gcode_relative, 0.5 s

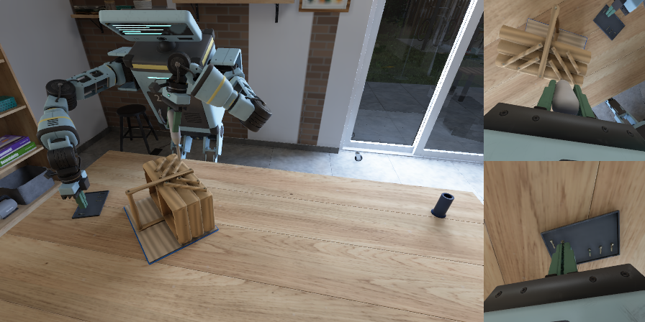R 613 -183 793, 0 0 -100, -95 -31 0, 2. L 462 159 1081, 19 -16 -97, -65 -76 0, 33. Base. Camera 1211 565 1468, -82 -18 -54, -21 98 0

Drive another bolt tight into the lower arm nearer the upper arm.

T1 G91 G1 X0.0 Y0.0 Z0.0 A0.0 B0.0 C0.0 S4.3
T2 G91 G1 X-0.2 Y0.0 Z-2.1 A0.0 B0.0 C0.0 S0.2
